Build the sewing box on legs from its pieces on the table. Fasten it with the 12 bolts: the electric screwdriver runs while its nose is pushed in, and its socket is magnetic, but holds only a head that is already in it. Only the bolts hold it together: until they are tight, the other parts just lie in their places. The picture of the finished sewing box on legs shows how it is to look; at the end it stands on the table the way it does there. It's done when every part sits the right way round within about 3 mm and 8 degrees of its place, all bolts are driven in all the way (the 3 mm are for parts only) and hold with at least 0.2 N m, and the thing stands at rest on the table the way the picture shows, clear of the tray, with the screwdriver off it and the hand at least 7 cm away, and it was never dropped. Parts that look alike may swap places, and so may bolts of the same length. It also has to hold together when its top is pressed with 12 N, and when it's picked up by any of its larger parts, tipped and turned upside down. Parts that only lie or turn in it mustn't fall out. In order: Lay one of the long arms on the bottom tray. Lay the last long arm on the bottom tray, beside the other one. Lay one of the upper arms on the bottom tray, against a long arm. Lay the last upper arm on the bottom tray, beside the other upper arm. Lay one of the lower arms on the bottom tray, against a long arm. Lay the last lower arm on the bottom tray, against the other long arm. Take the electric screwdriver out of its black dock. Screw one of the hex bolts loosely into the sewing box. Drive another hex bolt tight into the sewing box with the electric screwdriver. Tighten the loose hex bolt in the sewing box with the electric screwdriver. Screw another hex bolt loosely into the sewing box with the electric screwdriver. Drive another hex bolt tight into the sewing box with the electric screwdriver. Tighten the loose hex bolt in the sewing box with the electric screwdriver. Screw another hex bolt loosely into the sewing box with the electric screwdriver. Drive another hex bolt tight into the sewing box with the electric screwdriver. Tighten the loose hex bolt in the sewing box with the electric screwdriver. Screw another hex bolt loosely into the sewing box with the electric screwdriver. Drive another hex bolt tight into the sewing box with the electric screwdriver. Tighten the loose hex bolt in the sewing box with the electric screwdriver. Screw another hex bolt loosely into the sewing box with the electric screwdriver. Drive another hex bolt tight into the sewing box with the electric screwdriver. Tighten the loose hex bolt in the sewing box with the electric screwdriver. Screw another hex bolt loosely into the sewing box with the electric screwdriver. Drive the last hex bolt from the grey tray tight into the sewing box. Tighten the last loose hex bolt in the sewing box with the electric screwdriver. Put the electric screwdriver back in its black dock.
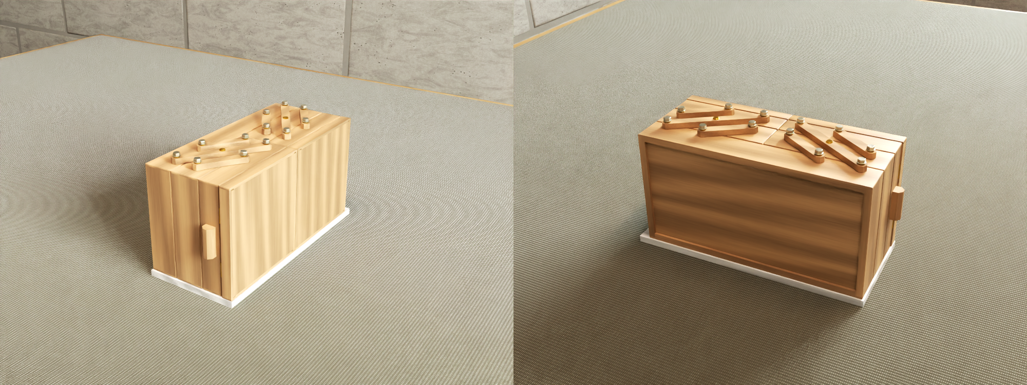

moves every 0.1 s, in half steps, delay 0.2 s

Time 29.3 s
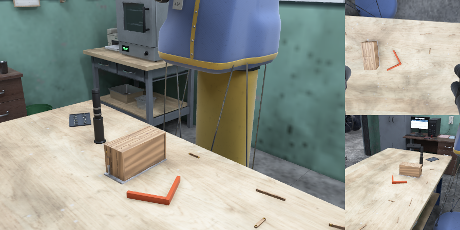C522 R530487481500600500570500428152t500408677i515590678m485590678e449402556

B499505499
B497510499
B495515498
R509498499 B494521497
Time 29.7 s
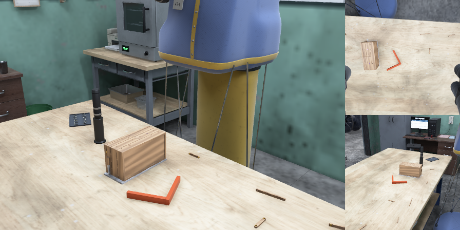C522 R531487481501600500570499428152t500408677i515590678m485590678e451402555

B493527496
B491532496
B489537495
B488541494
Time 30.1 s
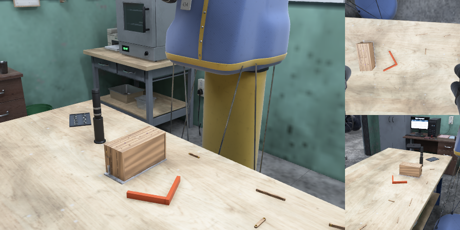C522 R540487475500600500569500427152t500408677i515590678m485590678e461402550

B488546494
B486550493
B485554492
B484558492
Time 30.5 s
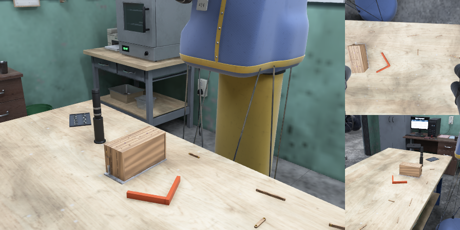C522 R555487465500600500567500426152t500408677i515590678m485590678e477402542

B483561492
B483563492
B482565491
B481566491
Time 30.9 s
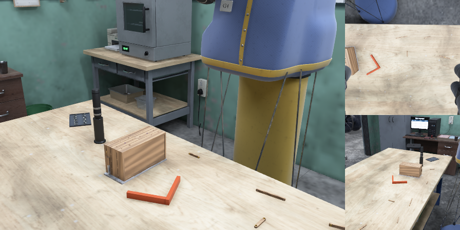C522 R574487450500600500566500424152t500408677i515590678m485590678e498402529

B481568491
B481569491
B481569491
B481569491
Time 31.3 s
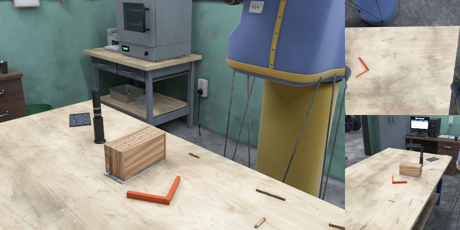C522 R596487434500600500563500423152t500408677i515590678m485590678e522402515

B481568490
B482567491
B482565491
B483563491
